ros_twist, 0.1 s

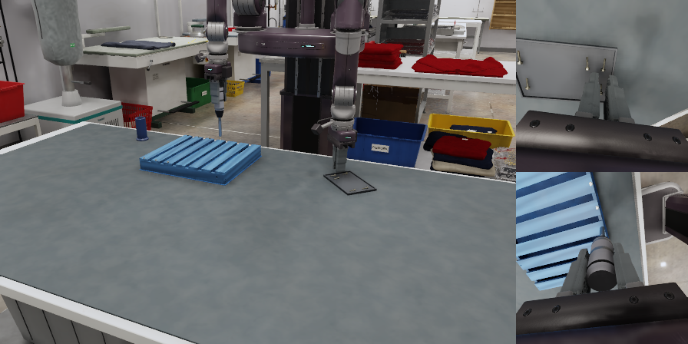R 307 -196 191, -1 -2 -100, -100 9 1, 33. L 379 254 35, -1 0 -100, -79 -61 0, 12. Base. Camera 1628 515 532, -85 -36 -38, -39 92 0

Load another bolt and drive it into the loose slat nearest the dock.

right_twist: {linear: {x: 0.000, y: 0.000, z: 0.000}, angular: {x: 0.00, y: 0.00, z: 0.00}}
right_gripper: {position: 0.000}
left_twist: {linear: {x: 0.000, y: 0.000, z: 0.000}, angular: {x: 0.00, y: 0.00, z: 0.00}}
left_gripper: {position: 0.012}
cmd_vel: {linear: {x: 0.000, y: 0.000}, angular: {z: 0.00}}
